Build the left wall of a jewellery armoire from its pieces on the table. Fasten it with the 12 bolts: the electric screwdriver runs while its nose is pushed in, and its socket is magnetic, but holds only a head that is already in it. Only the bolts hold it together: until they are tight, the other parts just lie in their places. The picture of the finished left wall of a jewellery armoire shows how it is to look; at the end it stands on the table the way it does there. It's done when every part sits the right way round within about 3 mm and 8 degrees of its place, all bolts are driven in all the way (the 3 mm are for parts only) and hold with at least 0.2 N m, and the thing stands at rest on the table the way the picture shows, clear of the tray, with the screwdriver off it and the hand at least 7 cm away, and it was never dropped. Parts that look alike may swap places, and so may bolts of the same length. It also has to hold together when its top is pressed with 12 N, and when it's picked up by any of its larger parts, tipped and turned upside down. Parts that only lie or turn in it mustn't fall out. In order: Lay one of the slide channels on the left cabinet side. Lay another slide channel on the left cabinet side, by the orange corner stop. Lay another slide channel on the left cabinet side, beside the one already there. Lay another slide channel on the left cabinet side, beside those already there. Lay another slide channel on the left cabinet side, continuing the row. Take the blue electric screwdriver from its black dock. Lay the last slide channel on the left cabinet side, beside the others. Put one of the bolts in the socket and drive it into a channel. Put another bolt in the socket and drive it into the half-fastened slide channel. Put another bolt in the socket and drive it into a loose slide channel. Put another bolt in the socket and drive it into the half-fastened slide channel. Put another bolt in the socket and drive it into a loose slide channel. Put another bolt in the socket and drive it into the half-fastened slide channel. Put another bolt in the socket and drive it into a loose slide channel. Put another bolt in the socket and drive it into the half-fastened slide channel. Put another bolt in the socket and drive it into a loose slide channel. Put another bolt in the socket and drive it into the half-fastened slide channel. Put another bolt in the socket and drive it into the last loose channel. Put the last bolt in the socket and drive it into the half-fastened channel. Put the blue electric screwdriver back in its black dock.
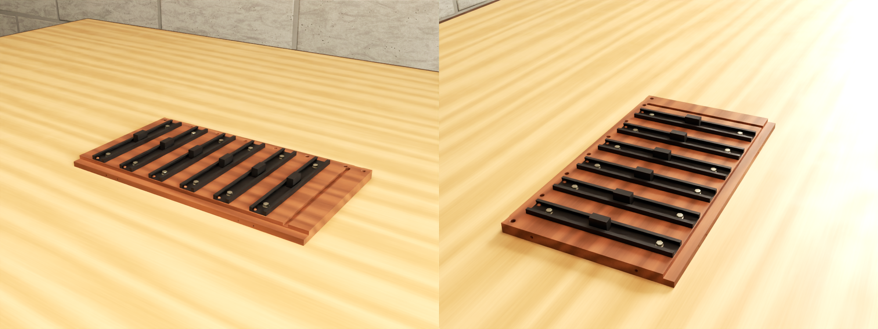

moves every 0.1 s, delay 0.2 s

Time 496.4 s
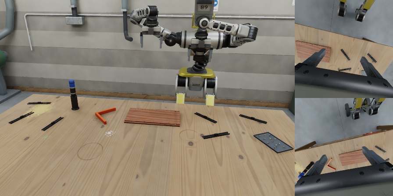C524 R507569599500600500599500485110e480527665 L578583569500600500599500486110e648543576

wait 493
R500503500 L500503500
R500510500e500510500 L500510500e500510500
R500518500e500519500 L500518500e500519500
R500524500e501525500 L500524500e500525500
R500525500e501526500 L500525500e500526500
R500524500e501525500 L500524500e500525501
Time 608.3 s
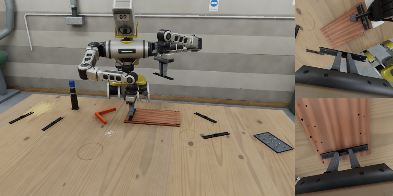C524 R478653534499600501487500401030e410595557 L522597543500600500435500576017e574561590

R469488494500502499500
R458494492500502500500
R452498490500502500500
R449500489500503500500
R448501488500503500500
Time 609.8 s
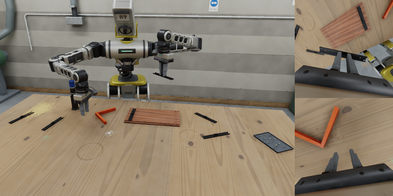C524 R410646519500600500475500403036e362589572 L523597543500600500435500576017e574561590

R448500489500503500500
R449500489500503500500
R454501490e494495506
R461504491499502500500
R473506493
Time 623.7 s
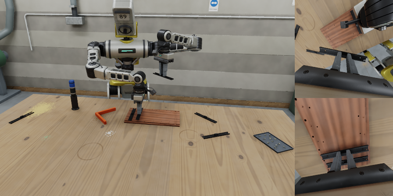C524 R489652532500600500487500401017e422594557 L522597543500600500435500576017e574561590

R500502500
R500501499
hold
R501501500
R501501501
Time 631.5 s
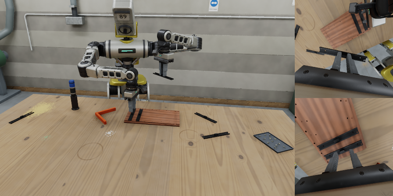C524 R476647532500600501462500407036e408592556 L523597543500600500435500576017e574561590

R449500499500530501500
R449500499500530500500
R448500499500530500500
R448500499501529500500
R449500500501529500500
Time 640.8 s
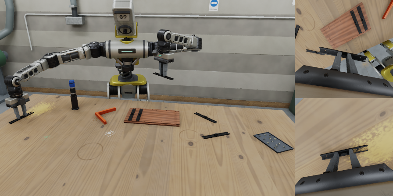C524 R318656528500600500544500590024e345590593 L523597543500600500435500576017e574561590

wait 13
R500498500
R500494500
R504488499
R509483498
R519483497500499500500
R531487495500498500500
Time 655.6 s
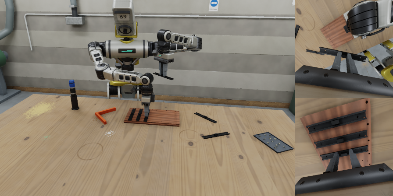C524 R500654531500600500513500599032e434597562 L523597543500600500435500576017e574561590

R501494501500491500500 L534498517500489500500
R500486500500482500500 L540498520500487500500
R499478500500473500500 L541499521500487500500
R500474500500468500500 L534500517500489499500e517504529
R500474500500467500500 L523500511500493499500
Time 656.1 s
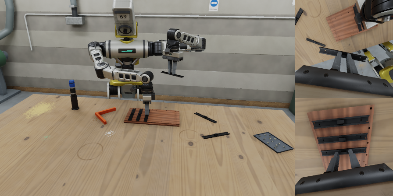C524 R500650531500600500494500600030e434595561 L538596551500600500423500564017e583563601

R500479500500472500500 L512500506501496500500
R500487500500481500500
R500493500500490501500 L501500500
hold
hold
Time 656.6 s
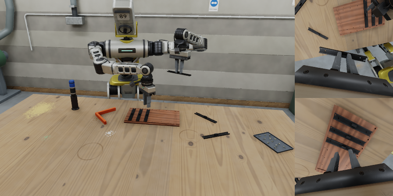C524 R500639531500600500449500586030e433588559 L547597556500600500417500556017e588565610

hold
hold
B500500498
R497500499 L497500498500501500500 B500500489
R489500497500502499500 L491500493500503500500 B500500474
R479500494500505499500 L483500486500505499500 B500500457
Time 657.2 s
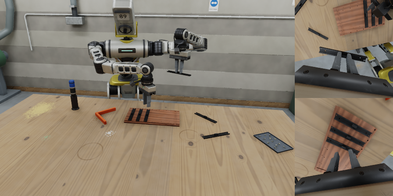C524 R499639531500600500448500585030e434587560 L546597555500600500418500557017e588565610

R473501493500507500500 L477500483500506499500 B500500443
R473500495500507500500 L477500484499506500500 B500500434
R478500498500505500500 L481500489499505500500 B500500432
R487500500500503500500 L488499495500503500500 B500500435
R499500501 L498499500 B500500444
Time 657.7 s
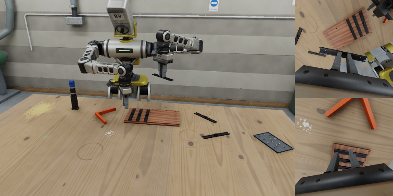C524 R465639525500600499474501597030e409589565 L517597535501600500437500577017e574563582

R509499500501498500500 L509500503500498501500 B500500457
R519499498501495500500 L518500506499496501500 B500500473
R526500497500494501500 L525500508500494500500
R528500497499493501500 L528500509500493500500
R523500498499494500500 L523500508500494500500
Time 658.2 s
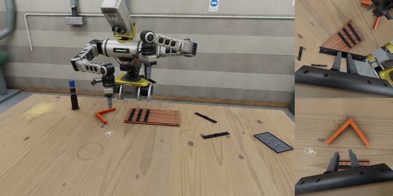C524 R449639526501600500488500599030e396589576 L501597529500600499448501586017e560563563

R514500499500497500500 L513500505
L505500502501499500500
R501500500
R501500500 L501500500
hold
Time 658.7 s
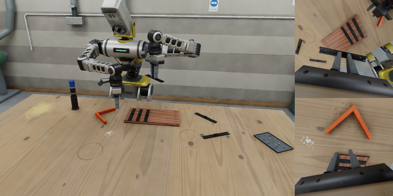C524 R458639526500600500481500598030e405587575 L510597532500600500442500582017e567565569

R500500500500499500500
hold
R500500500500500500500
hold
hold
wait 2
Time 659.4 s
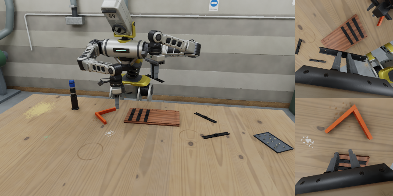C524 R458639526500600500480500598030e405587575 L510597532500600500442500582017e567566569

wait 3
R500498500500500500526 L500501500
R499494501 L500506500500502500500
R497486502 L501513500500506500500
R494475503500499500500 L501523499500510500500
R491465504500498500500 L501533498500514500500
R490457504500498500500 L501541498500517500500
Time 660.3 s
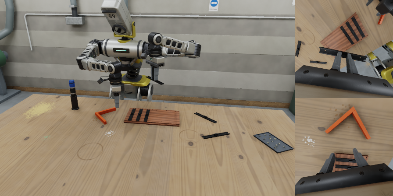C524 R457635526500600500480500598056e405586575 L510600532500600500447500585017e568567569

R489453505500498500500 L501545498500519500500
R487452506500497500500e489468502 L501547498499520500500
R484456506500497500500e485463504 L501547498499520500500e503511503
R479463509501498500500e479466507 L501546498500520500500
R472473512501498500500e471472509 L501544497500520501500
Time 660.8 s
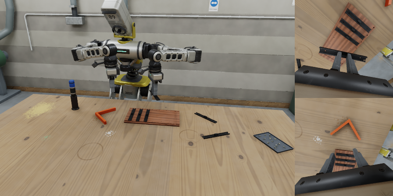C524 R451612529500600499476501597056e398574575 L511624531501600500478500598017e570575571

R464487516500498500500 L501543498500518501500
R460493519500497500500e456487517 L501534498499514500500
R456498521 L500522499499510500500
R455499521501498500500 L500512499500506500500
R454500521501497500500
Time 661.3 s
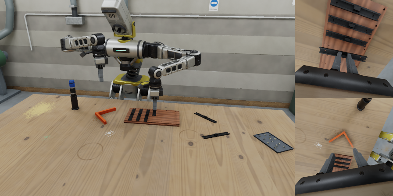C524 R433601537500600499471501596056e381561581 L511645530500600500509500600017e570579571

R454500521501497500500
R454500521501498500500
R455500521500498500500 L500500500
R455501521500498500500
R457502520500498501500
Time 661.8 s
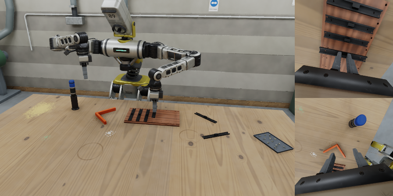C524 R409601548501600500468500595056e359563594 L511647530500600500513500599017e570580570

R460504518501498501500
R466506516501498500500
R476505511
R487504506500499500500
R495502503
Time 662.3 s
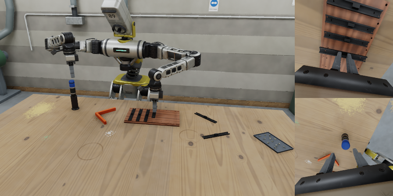C524 R388603557501600500464500593056e344566610 L511647530500600500513500599017e570580570

hold
hold
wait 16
L500501500
L500505500
L500510501
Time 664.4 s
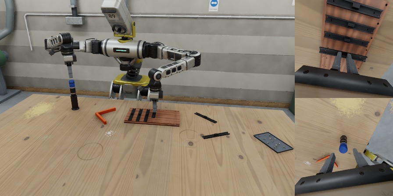C524 R386604558500600500463500593056e342567613 L511647530500600500513500599017e570580570

L500512501
L500511500
L500507500
L500504500
L500502500
